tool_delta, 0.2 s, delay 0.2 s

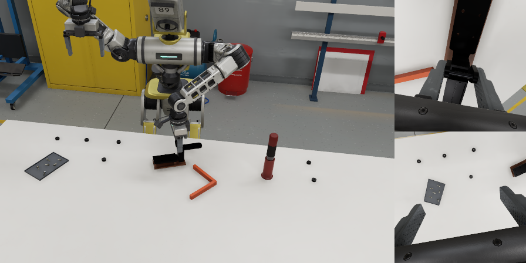R -403 608 1329, 0 100 0, 100 0 -2, 110. L -54 965 1225, 1 100 0, -23 1 97, 41. Base. Camera 1055, 1 59 81, 100 -2 0

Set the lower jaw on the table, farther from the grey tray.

R500500500 L500500505500500500484 B500500500
